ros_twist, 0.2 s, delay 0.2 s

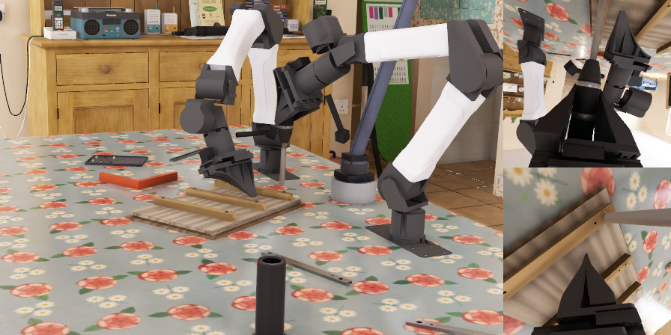R 237 -22 29, -17 41 -89, -17 88 44, 0. L 179 6 187, 30 -80 -51, 93 36 -1, 34. Camera 938 1542 473, -40 -89 -22, -92 40 2

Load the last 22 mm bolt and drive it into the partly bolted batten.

right_twist: {linear: {x: 0.000, y: 0.000, z: 0.000}, angular: {x: 0.00, y: 0.00, z: 0.00}}
right_gripper: {position: 0.000}
left_twist: {linear: {x: -0.004, y: 0.009, z: 0.002}, angular: {x: 0.07, y: 0.03, z: 0.00}}
left_gripper: {position: 0.024}
